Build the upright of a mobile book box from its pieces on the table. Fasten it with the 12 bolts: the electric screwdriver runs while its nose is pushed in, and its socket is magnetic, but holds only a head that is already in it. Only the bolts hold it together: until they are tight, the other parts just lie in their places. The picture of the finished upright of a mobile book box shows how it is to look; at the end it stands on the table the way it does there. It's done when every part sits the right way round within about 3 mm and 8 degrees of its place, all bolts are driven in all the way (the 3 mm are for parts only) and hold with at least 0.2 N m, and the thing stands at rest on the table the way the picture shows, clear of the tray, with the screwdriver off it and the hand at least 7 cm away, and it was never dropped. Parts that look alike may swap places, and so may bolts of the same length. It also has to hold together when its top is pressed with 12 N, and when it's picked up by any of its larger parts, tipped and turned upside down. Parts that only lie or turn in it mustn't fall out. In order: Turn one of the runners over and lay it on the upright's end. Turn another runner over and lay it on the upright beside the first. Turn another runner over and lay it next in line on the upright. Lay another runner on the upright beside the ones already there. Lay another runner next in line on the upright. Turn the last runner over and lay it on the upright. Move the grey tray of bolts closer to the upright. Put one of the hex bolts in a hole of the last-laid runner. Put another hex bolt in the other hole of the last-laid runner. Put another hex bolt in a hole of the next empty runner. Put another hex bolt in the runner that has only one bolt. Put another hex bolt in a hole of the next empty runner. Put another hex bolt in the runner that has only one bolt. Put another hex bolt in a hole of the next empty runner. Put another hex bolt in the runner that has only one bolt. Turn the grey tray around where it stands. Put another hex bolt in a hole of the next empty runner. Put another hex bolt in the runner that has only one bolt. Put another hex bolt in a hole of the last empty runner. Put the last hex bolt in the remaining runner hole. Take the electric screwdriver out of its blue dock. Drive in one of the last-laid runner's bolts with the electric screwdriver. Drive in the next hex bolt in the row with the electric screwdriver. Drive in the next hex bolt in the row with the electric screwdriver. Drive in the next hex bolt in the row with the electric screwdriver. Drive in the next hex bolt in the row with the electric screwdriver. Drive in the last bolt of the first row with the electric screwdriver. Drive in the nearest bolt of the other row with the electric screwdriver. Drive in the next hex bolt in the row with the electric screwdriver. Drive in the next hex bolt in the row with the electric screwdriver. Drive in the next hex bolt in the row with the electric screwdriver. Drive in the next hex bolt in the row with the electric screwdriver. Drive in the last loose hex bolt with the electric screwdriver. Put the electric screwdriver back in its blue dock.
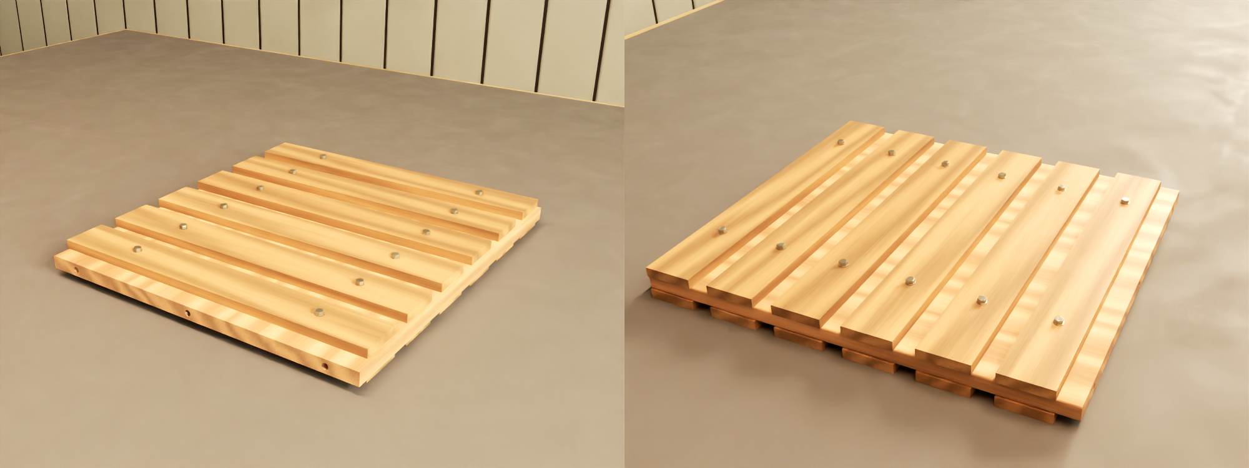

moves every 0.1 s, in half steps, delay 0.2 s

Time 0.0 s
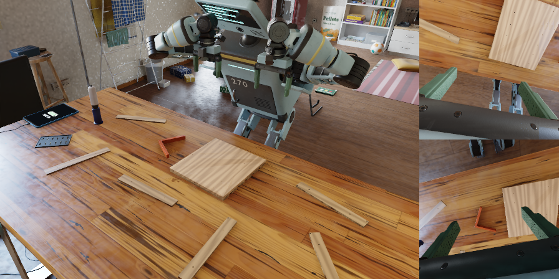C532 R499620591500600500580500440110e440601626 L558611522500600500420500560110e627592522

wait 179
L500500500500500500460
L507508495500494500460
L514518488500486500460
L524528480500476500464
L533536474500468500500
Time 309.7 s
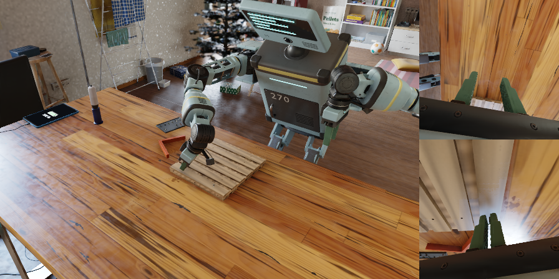C532 R475692513462589524455505411006e487619573 L602637478500600501437500422041e676603476

hold
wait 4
R498498502
R498496502
hold
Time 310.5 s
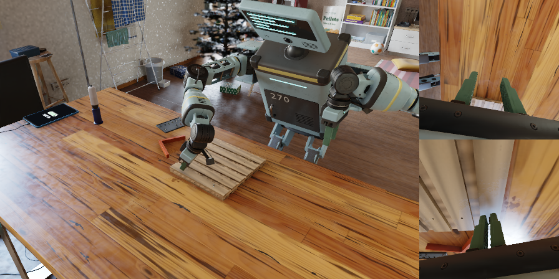C532 R475692513463590524455505411006e487619573 L602637478500600501437500422041e676603476

R500502500
hold
R500504500
hold
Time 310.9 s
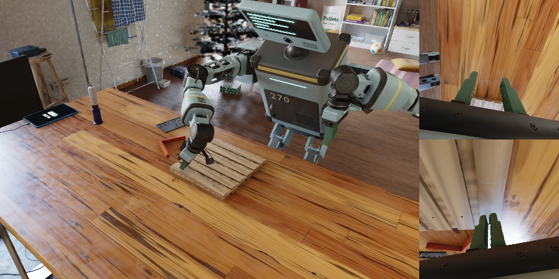C532 R475692514463590524455505411006e487619573 L602637478500600501437500422041e676603476

R500504500
R500506500
R500508500
R500500500
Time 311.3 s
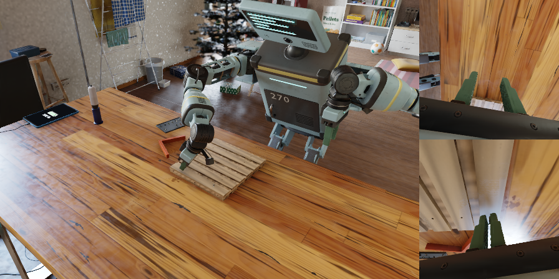C532 R475692514462590524455505411006e487619573 L602637478500600501437500422041e676603476

hold
hold
hold
hold
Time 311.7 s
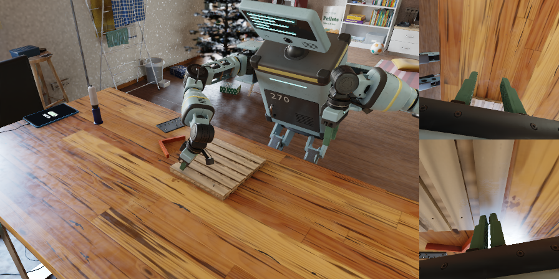C532 R475692514463590524455505411006e487619573 L602637478500600501437500422041e676603476

hold
hold
hold
hold
R500498498
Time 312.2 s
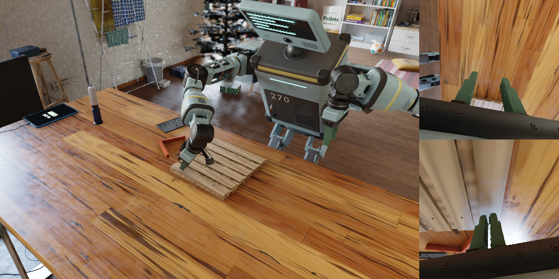C532 R475692514463590524455505411006e487619573 L602637478500600501437500422041e676603476

hold
R500500498
hold
R500504500
R500504500
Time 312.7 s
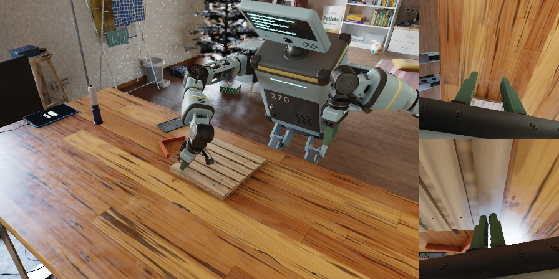C532 R475692513463590524455505411006e487619573 L602637478500600501437500422041e676603476

R500504500
R500504500
R500506500
hold
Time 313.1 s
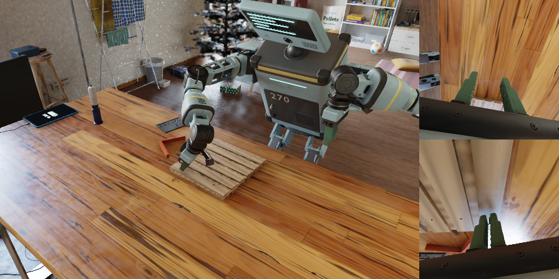C532 R475693513463590524455505411006e487619573 L602637478500600501437500422041e676603476

hold
hold
hold
hold
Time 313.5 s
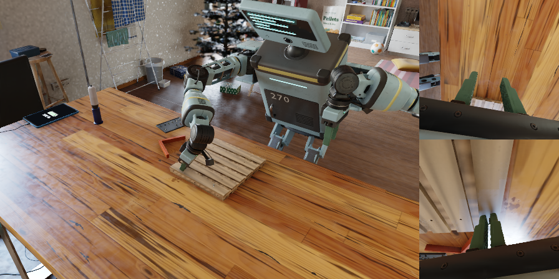C532 R475693513463590524455505411006e487620573 L602637478500600501437500422041e676603476

R500504500500500498514
R500504500502500498508
hold
R500504500500500500500
hold
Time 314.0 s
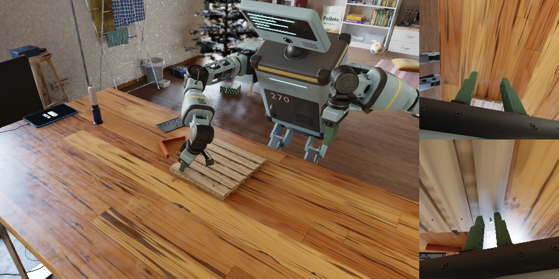C532 R475693513463590525455506411014e488620572 L602637478500600501437500422041e676603476

hold
hold
hold
hold
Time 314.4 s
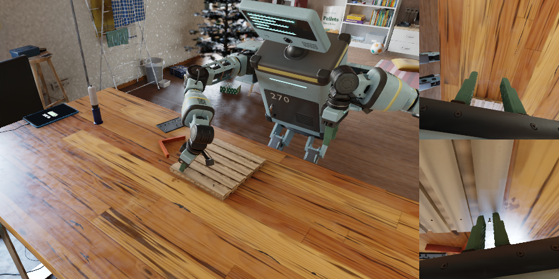C532 R475693513463590524455506411014e488620573 L602637478500600501437500422041e676603476

hold
hold
hold
hold
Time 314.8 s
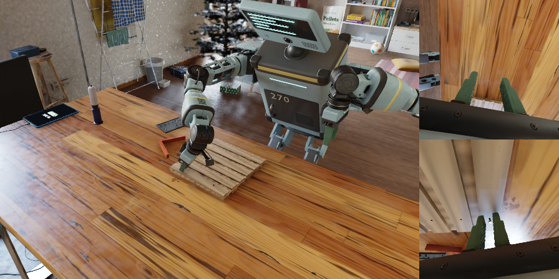C532 R475693513463590524455505411014e487620573 L602637478500600501437500422041e676603476

hold
hold
hold
R500502502
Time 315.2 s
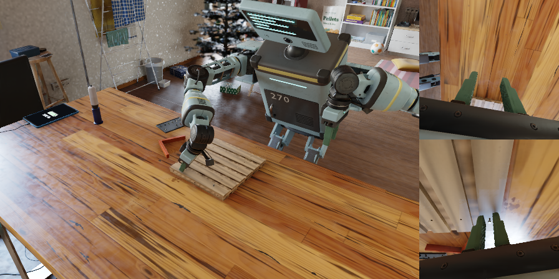C532 R475693513463590524455505411014e487620573 L602637478500600501437500422041e676603476

R500482502
R499458504500500500520
R496440520498500500500
R492438541495502495500
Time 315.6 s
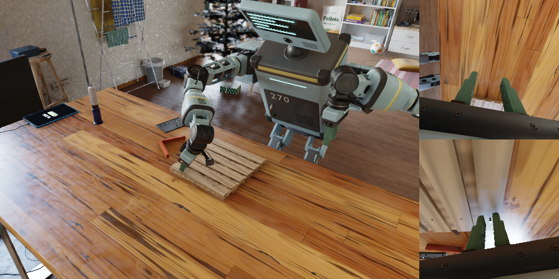C532 R475690513463590524455506411014e487617574 L602637478500600501437501422041e676603476

R488460555486504487500
R486486563477506481500
R484502574474508477500
R484506586472508474500
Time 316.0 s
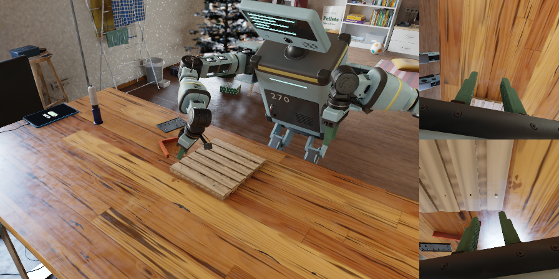C532 R473680522469593518454501411034e476611590 L602637478500600501437500422041e676603476

R482508594472508474500
R482506596474508475500
R482504594477508473500
R482504594477508473500
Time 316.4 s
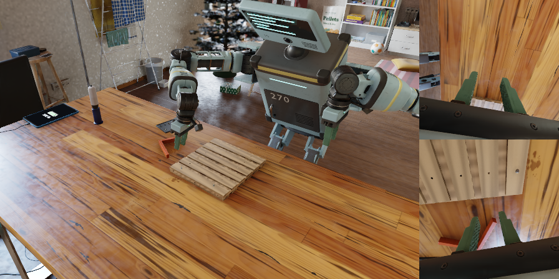C532 R470681541487599499448492415034e466614621 L602637478500600501437500422041e676603476

R482504594475508473500
R482504594477508471500
R482502594477508471500
R482502594477508471500
